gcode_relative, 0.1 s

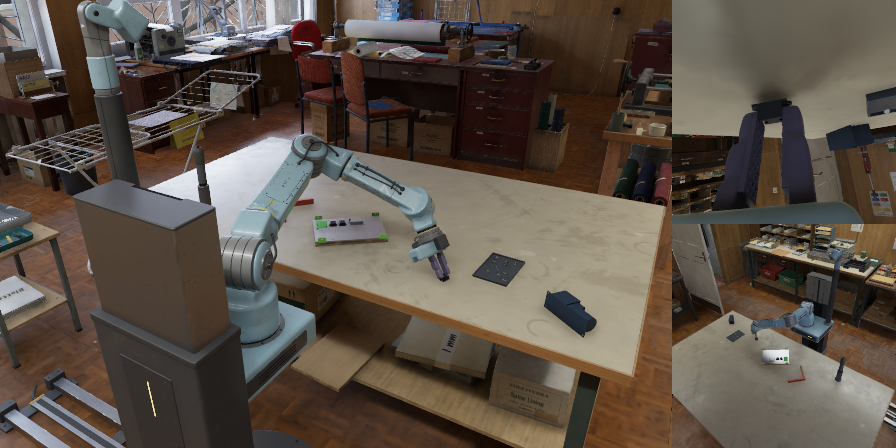R 502 -310 783, -19 -55 -81, 94 -34 0, 15. Base. Camera -694 -743 1543, 75 49 -44, 54 -84 -2

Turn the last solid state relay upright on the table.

G91 G1 X0.0 Y0.0 Z-1.0 A0.0 B0.0 C0.0 S8.2
